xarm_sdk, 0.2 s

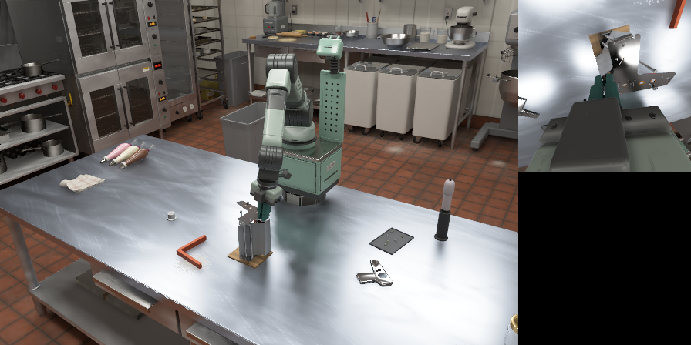R 479 127 179, 0 -17 -99, -3 -99 17, 8. Camera 1507 891 947, -72 -54 -43, -59 81 -4
arm.set_servo_cartesian([479.2, 126.8, 179.5, 170.3, -0.2, -1.7])
arm.set_gripper_position(74)

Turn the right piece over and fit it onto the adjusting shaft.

arm.set_servo_cartesian([480.5, 127.3, 176.5, 170.2, -0.3, -1.7])
arm.set_gripper_position(2)
